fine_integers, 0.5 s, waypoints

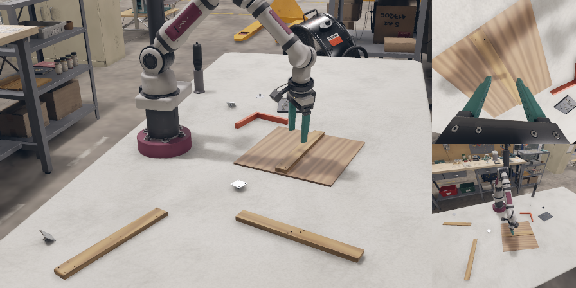R 418 16 845, -5 22 -97, -65 73 20, 57. Camera 624 -1317 1419, -30 86 -41, 95 31 -4
41770,1594,84529,-10881,28967,3533,5670

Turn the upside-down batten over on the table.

41692,-1610,85191,-2565,30257,6232,5670
